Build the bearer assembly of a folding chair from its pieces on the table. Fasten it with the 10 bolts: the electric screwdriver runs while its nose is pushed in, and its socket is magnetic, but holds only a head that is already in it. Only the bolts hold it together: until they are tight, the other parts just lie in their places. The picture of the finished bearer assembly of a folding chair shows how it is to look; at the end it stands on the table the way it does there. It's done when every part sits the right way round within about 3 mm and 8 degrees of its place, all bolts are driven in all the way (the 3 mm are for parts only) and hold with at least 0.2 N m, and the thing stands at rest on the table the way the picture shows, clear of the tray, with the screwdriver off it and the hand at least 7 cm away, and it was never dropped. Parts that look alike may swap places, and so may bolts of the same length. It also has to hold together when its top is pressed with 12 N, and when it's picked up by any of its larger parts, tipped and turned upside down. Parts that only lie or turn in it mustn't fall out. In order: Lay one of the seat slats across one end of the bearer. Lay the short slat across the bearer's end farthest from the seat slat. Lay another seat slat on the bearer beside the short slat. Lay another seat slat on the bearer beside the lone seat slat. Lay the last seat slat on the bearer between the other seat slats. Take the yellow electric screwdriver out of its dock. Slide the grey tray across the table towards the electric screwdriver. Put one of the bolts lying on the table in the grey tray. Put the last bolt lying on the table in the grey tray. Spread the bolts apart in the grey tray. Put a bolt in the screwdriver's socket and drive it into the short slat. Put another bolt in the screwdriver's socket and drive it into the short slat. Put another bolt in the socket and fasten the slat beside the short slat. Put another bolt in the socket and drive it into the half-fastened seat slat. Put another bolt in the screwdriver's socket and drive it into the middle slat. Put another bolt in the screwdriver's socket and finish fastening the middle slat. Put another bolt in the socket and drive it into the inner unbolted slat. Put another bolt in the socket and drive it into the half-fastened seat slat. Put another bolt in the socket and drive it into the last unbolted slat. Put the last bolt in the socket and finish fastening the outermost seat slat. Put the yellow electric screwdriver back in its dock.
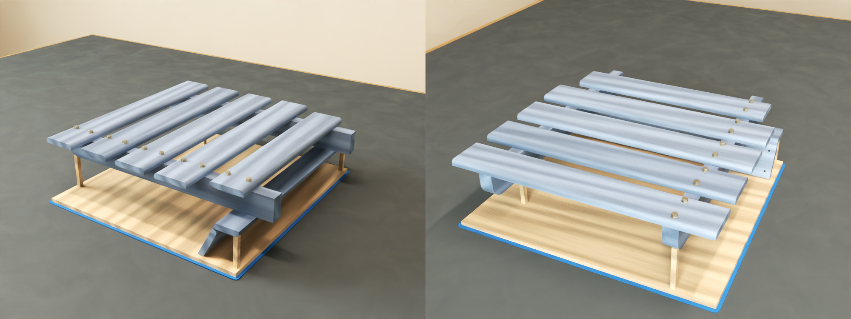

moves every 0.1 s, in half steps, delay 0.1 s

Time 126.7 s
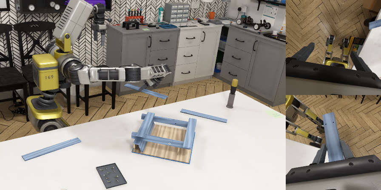C526 R518704698443574535552500585043e506651627 L444649747500600500550500413110e404627797

B575499491
B574499491
B573499492
B571500492
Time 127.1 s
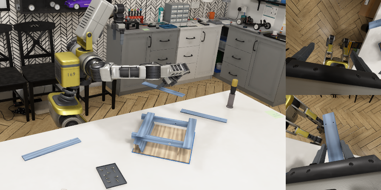C526 R546704711444574536554500584043e532651640 L473649762500600500547500412110e434627812

R500500502 B569500492
B565500493
L498500500 B562499493
L498500500500498500500 B558499493
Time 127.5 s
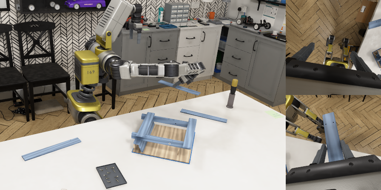C526 R576704724445574538556500583043e557651651 L504649776500600500545500411110e463627826

B555500494
R500500502 B550500495
R498498504 L498500502 B545500495
B539500495
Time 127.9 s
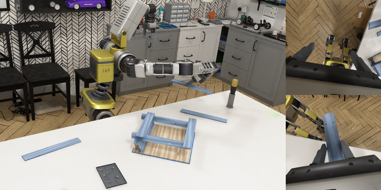C526 R597704732445574539558500582043e577651660 L527649786500600500544500410110e486627836

B533500496
R500500502 L496500500 B527500497
B522500498
R500500502500498500500 B516500498
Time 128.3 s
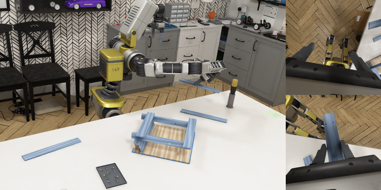C526 R611704737446574539559500581043e590651665 L540649792500600500543500410110e501627842

R500498502 L498498502500498500500 B509500499
R498498502 B503500499
R498498498 L498500498500500500500 B500500494
R500500490500502500500 L504500494500502500500 B500500486
